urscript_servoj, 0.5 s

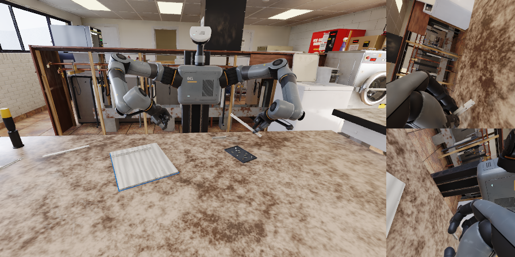R joints 92 81 -111 93 -28 86 8, 457 -206 913, 11 56 -82, -98 19 1, 11, tips 17 27 108, 26 65 109, 6 44 75, -13 40 66. L joints 94 66 -118 78 -45 109 -21, 438 259 878, -32 -42 -85, 88 -47 -10, 0, tips 17 -39 123, 24 -53 124, 6 -54 124, -14 -43 57. Torso joints 559. Base. Camera 1273 -173 1245, -92 11 -38, 10 99 2
servoj([1.6032, 1.4178, -1.9447, 1.6155, -0.4809, 1.5076, 0.1374]) # right
rq_move(226) # right
set_thumb([0.017, 0.027, 0.108]) # right
set_index([0.026, 0.065, 0.109]) # right
set_middle([0.006, 0.044, 0.075]) # right
set_ring([-0.013, 0.040, 0.066]) # right
servoj([1.6424, 1.1545, -2.0541, 1.3609, -0.7878, 1.8973, -0.3660]) # left
rq_move(255) # left
set_thumb([0.017, -0.039, 0.123]) # left
set_index([0.024, -0.053, 0.124]) # left
set_middle([0.006, -0.054, 0.124]) # left
set_ring([-0.014, -0.043, 0.057]) # left
set_torso([0.559])
set_base([0.000, 0.000, 0.0000])

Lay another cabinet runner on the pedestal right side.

servoj([1.5034, 1.4777, -1.8218, 1.8240, -0.2339, 1.1928, 0.0844]) # right
set_thumb([0.017, 0.026, 0.108]) # right
set_index([0.026, 0.066, 0.109]) # right
set_middle([0.006, 0.044, 0.074]) # right
set_ring([-0.013, 0.040, 0.067]) # right
servoj([1.4701, 1.2877, -1.9662, 1.5125, -0.3025, 1.6807, -0.1816]) # left
set_thumb([0.019, -0.050, 0.119]) # left
set_index([0.024, -0.047, 0.122]) # left
set_middle([0.006, -0.050, 0.122]) # left
set_ring([-0.013, -0.042, 0.057]) # left
set_base([0.000, 0.000, 0.0001])
